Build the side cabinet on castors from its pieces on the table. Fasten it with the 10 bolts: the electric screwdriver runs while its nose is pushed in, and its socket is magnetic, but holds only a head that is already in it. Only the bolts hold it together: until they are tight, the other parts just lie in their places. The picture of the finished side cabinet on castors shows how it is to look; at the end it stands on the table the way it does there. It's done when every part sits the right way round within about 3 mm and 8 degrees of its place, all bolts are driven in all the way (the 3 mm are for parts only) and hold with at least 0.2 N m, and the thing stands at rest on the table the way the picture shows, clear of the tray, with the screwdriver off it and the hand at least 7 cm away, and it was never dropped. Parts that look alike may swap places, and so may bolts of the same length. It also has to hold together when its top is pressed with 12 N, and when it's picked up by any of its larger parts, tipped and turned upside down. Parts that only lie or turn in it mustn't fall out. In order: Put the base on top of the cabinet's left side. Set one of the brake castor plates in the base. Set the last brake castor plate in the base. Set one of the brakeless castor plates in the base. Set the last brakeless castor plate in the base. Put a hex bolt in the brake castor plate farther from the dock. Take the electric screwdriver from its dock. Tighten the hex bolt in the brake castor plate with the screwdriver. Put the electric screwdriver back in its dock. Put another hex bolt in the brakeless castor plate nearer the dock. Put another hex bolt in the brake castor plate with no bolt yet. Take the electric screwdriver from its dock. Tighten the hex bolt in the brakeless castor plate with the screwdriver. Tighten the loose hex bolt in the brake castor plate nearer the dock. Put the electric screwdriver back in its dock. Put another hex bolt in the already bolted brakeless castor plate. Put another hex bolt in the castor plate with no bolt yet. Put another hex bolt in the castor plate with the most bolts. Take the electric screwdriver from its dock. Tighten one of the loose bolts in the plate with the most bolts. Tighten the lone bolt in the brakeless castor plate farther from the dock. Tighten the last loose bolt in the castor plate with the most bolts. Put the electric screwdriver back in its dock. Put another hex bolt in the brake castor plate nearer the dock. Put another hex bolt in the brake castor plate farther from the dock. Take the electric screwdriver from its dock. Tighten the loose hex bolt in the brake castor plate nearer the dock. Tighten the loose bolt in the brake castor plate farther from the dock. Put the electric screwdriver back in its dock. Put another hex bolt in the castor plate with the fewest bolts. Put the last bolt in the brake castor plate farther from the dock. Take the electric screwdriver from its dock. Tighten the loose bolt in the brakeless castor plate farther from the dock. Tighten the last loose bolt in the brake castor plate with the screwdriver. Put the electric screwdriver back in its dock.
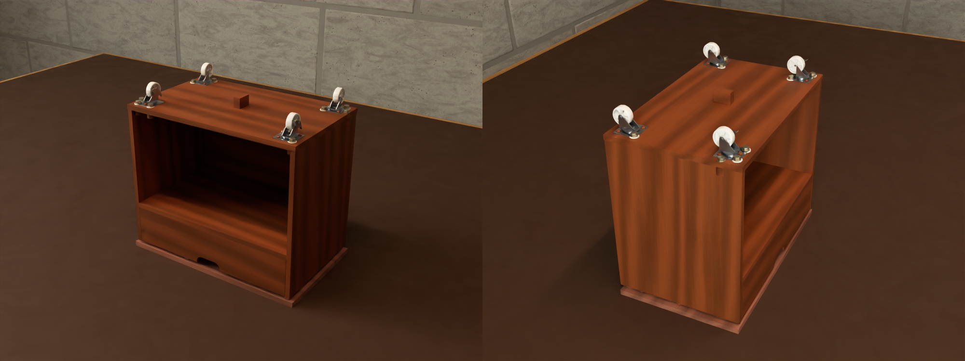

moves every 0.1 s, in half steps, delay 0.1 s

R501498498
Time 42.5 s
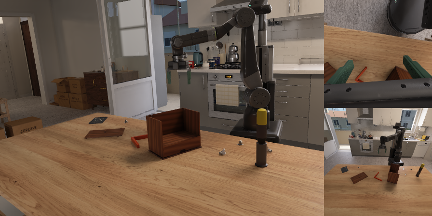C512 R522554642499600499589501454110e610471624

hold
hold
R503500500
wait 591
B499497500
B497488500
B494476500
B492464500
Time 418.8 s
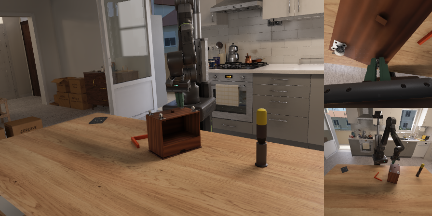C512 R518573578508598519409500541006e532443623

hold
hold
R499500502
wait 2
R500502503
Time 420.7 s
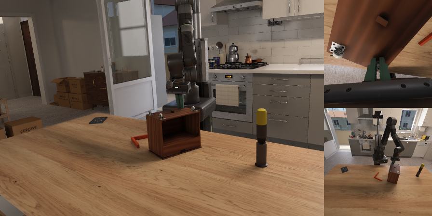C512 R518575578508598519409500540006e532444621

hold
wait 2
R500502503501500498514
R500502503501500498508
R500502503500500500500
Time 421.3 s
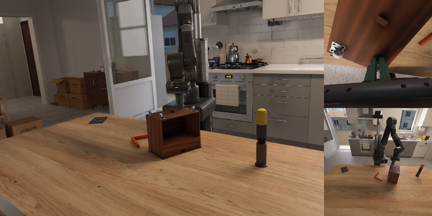C512 R518575578509598519409500540006e532444621

hold
hold
hold
hold
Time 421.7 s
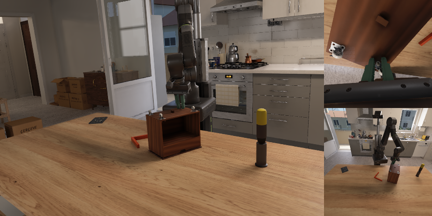C512 R518575578509598519409500540014e532444621

R498496499
R496490495
R496484495
R496480495
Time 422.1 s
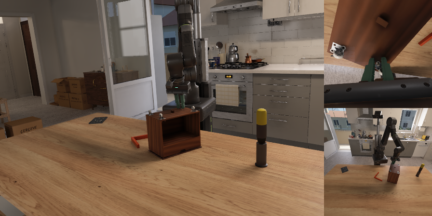C512 R518574577509598519409500540014e532444621

R498478499
R500478503
R502484507
R504490511
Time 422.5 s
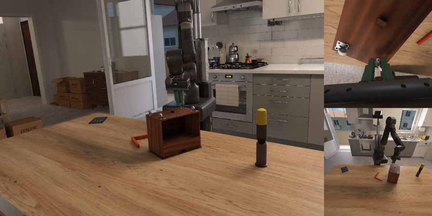C512 R518570577509598519409500540014e532443624

R504494511
R504496508
hold
R500500503
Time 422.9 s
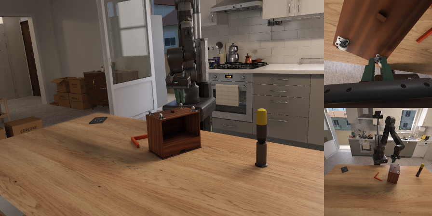C512 R518568578509598519409500540014e532442627

hold
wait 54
R499494504500500500506
R491482511500502500500
R487474517500510500500
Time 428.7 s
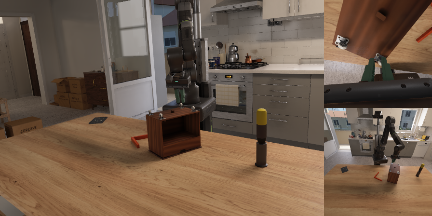C512 R518567579509598519409500541014e532442627

R483476525501522498500
R480484530503530500500
R475490532504534501500
R475492532504536501500
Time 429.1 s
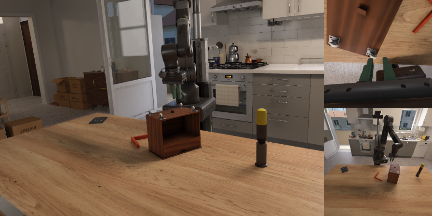C512 R514563584512598518417500556020e531439633

R474494533504536498500
R476494534504536498500
R476496534506536499500
R474498533506536499500
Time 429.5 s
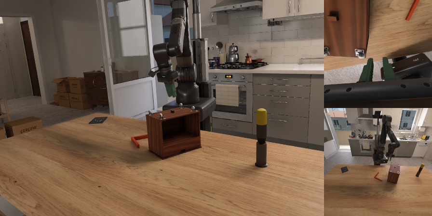C512 R508562591519597517436499577020e528438638

R474500533504536498500
R475500532506536499500
R475500532506536499500
R475500532506536499500
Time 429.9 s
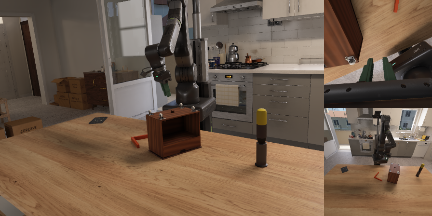C512 R502562598524596515460496591020e525438641

R474500533506536499500
R475502532506536499500
R475502532507536498500
R475502532507536498500
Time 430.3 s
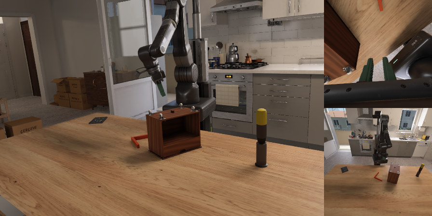C512 R496562606529595511487492599020e523437644

R474504533507536498500
R474504533507536498500
R474504533507534498500
R475504532505534496500
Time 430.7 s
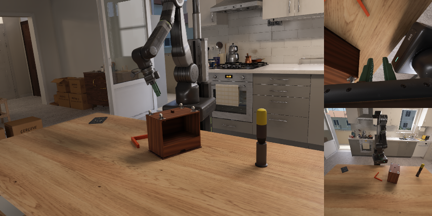C512 R490563613534594507514488598020e519437645

R474504530505536496500
R474504530508536496500
R475504532508536496500
R474504530508536496500
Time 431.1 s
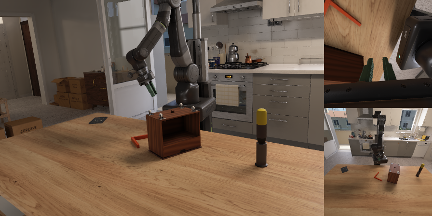C512 R484564620539592501540482590020e515438647

R475504532506534495500
R475504532506534495500
R474504530508534496500
R474506530509536495500
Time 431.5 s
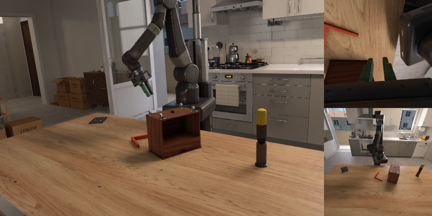C512 R478565627542591495562476575020e510439648

R474506530508536493500
R474504530508534493500
R474504530508534493500
R474506530508534493500
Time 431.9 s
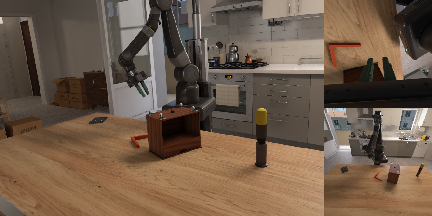C512 R472567634544589488578468554020e503440650

R472508529506534492500
R472506529506534492500
R474506530509534492500
R474506530509536492500
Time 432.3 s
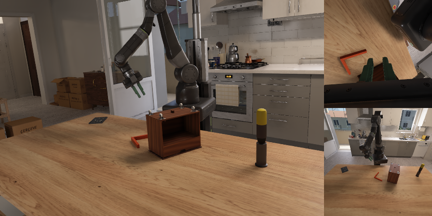C512 R466568641546587481587461530020e496442653

R472506529507536491500
R474506530507534491500
R474506530507534491500
R474506530507534491500
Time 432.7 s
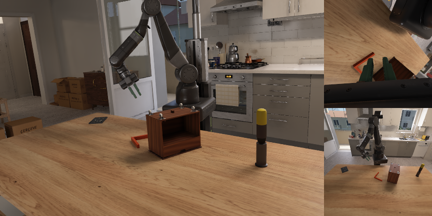C512 R460570648546585473588453503020e489445657

R472506529506534489500
R472508529506534489500
R471508531506534489500
R474508530506534489500
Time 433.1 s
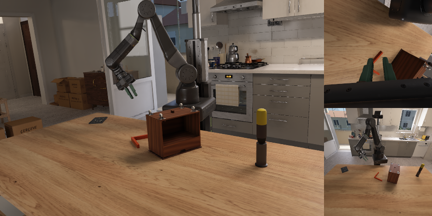C512 R453571655545582465582446478020e482448662

R472508529507532488500
R471508531505532486500
R471508531505534486500
R471508531505534486500
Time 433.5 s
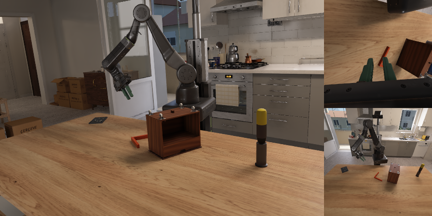C512 R447573662543579457567440457020e476452668

R470508530504534488500
R470508530504534488500
R472510529504532485500
R471510528504532485500
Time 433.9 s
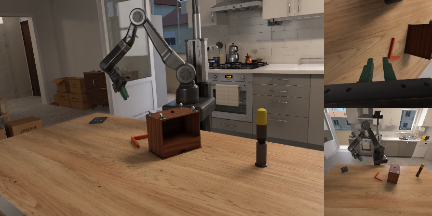C512 R440575669538577449547436440020e471456675

R470510530504532485500
R470508532502534484500
R468508531502534484500
R470508530502532484500
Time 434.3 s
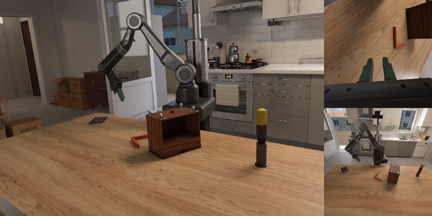C512 R433578676533573441522433429020e465461682

R470510530502532484500
R470510532501532483500
R468510531501532483500
R467512530501532483500
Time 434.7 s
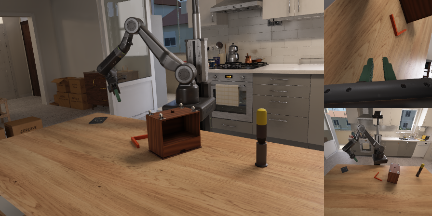C512 R426580683528570434495432427020e461466689

R470512530501532483500
R470512530501532483500
R468514531499532482500
R467514530496532482500
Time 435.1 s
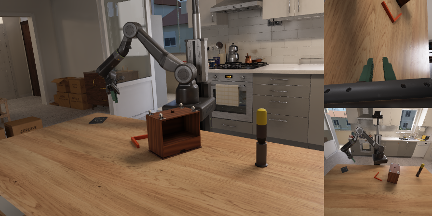C512 R419583689520567428468435431020e458472696

R467514530496532482500
R467512530498530483500
R467512533496530482500
R467514530496532482500
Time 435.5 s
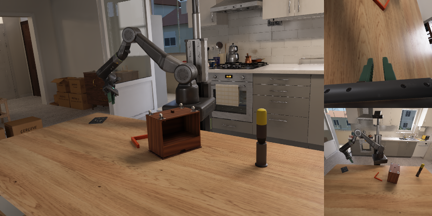C512 R411586696511562423444440443020e455479703

R467516530496532482500
R467516530495530481500
R465516531493530479500
R464516530495530481500
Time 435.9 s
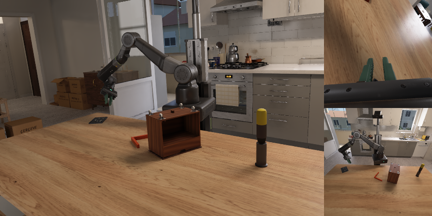C512 R403589704502558419424448461020e453486710

R465518529493530482500
R465520529492530481500
R465520529490530480500
R465520529490530480500
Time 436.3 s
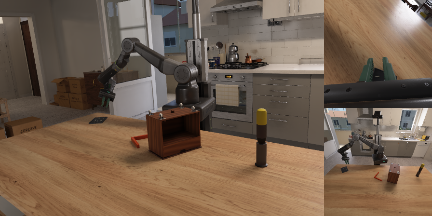C512 R395593710491553416410459483020e451495716

R465522529492530481500
R470520522492524484500
R486510512496514492500
hold
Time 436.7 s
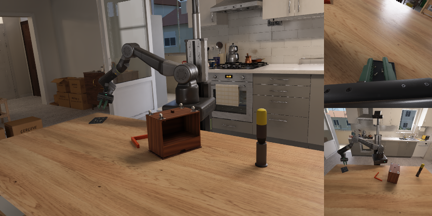C512 R388598716482550415404471504020e450503721

hold
hold
hold
R490508503496508495500
R476518512490520487500
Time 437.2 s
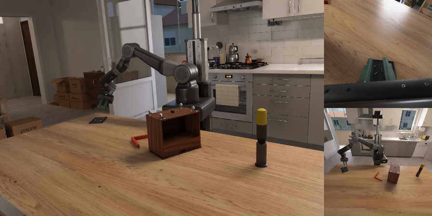C512 R388598716481550415404471505020e450503721

R468528518486526482500
R467534520488528480500
R469534517486528482500
R474534510487526485500
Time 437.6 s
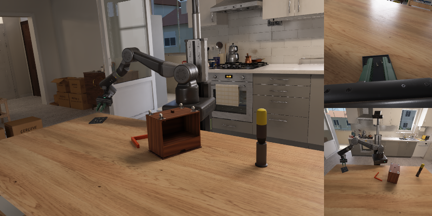C512 R381604720472545415404485523020e449512724

R481532505490522487500
R486528499491518488500
R491524495495512494500
R495524494497504498500
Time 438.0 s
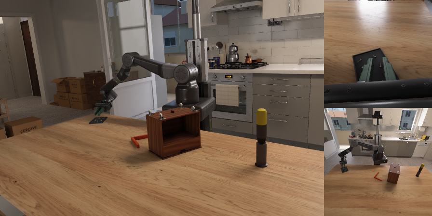C512 R376611722463541417408498540020e448519727

R496514495498502499500
hold
hold
hold
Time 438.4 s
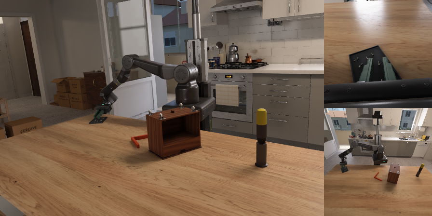C512 R375614721461540417409500542020e447522727

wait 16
R499502494502500501492
R497506490
R496508489
R496508492
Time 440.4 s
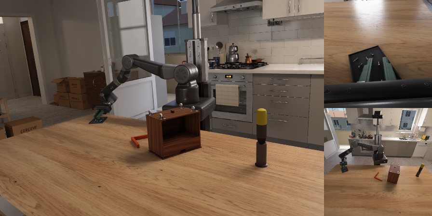C512 R375615720461541417409499542020e447522726

R498506493
R501506496
R501504498
R500504500
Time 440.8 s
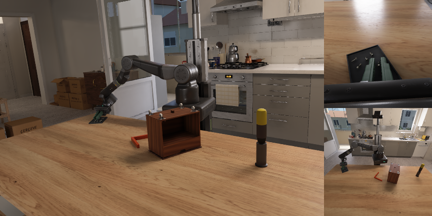C512 R374617719461541417409499542012e446524726

R501502498
R501502498
R501502498
hold
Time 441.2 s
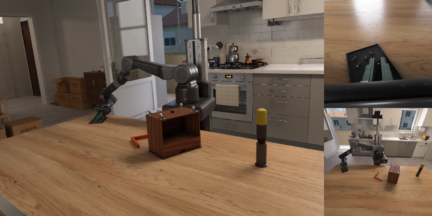C512 R374617719461541417409499542012e446525726

hold
R500500497
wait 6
R501500498500500500496
hold
hold
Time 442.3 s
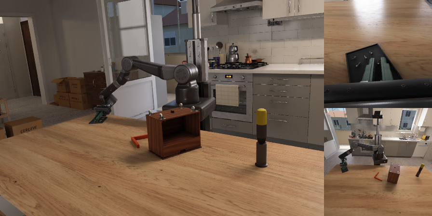C512 R374618719461540417409499542011e446525726

hold
R501500498501500498495
hold
hold
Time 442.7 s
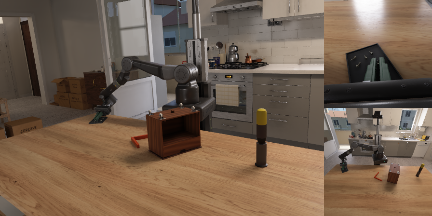C512 R374618719461541417409500542006e446525726

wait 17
R501498498
R504484495501498498500
R509466492502496497500
R522446479505488491500
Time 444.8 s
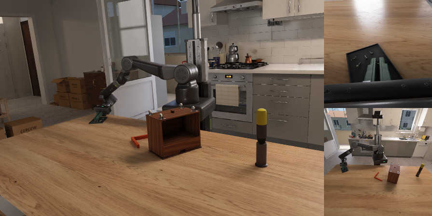C512 R375617719462541417409500542006e446524726

R538432464507480485500
R551430451509476482500
R563438442510474480500
R569446437513472480500
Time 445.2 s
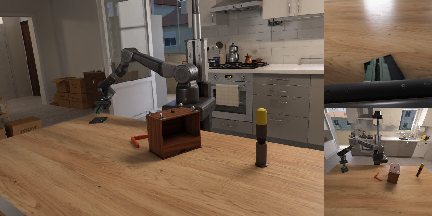C512 R382604712476548416405507531006e447508720

R574450434515472481500
R576456432515472484500
R576460432515474484500
R576464432517474485500
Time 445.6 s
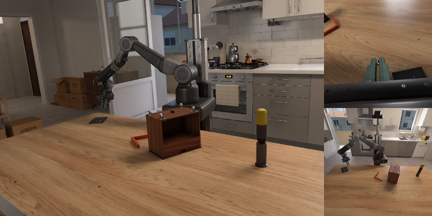C512 R397593699500558419402518513006e449490708

R578466432518474486500
R578470432520474488500
R577470430519474489500
R577472430519474492500
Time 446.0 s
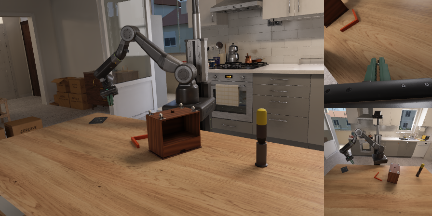C512 R414586684520568429404527498006e454475694

R577472433521476493500
R577472433521476496500
R576472432521476496500
R574474434520476498500
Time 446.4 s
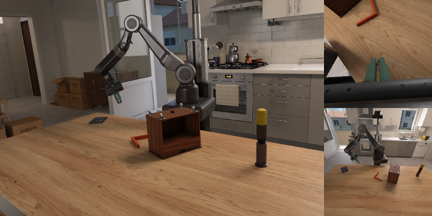C512 R431580669536576445407533485006e463462678

R574476434518476499500
R574478434519476502500
R573478435520478503500
R573480435519478505500
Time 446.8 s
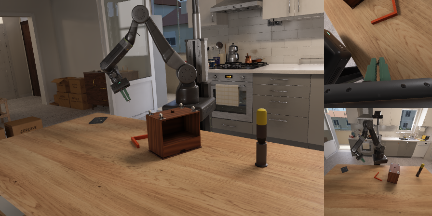C512 R447575654544583465411536474006e475452663

R574480434518478506500
R571480434517478508500
R570480436517478508500
R570482436514478508500
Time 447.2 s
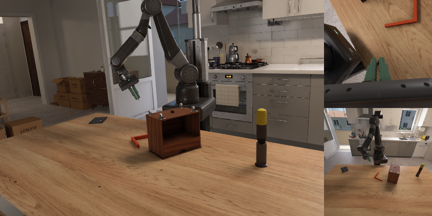C512 R463571639544588485414537464006e492444651

R570484433513476510500
R568484431513478513500
R568484431512478514500
R568484431509478515500
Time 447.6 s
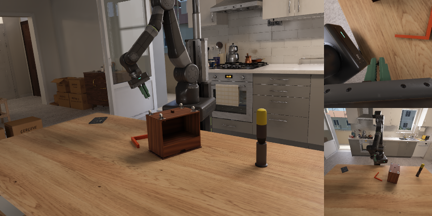C512 R478567624538592503419535453006e508440645

R567484430507478513500
R565484429507478513500
R565486429506478515500
R565486429503478515500
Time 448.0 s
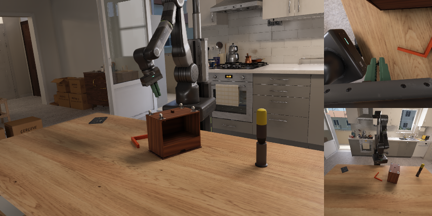C512 R493564609526595515424530442006e521438643

R565486429503478515500
R566490427501478516500
R566492427499478514500
R565492426499476514500
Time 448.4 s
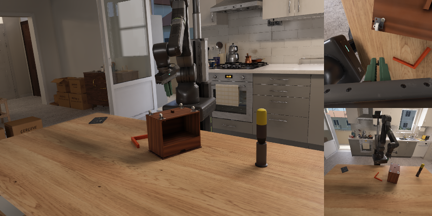C512 R508561593510597521432522430006e529438639

R563494425498476516500
R564500423496478515500
R564502423495478514500
R560506430495478514500
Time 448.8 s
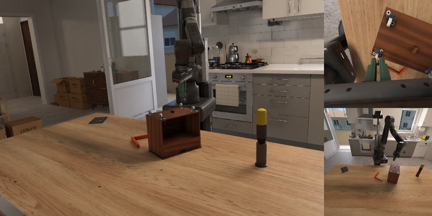C512 R523560577494598521443514419006e537440632

R555510439493480512500
R544518450493482509500
R529524462495486506500
R514524478496492505500
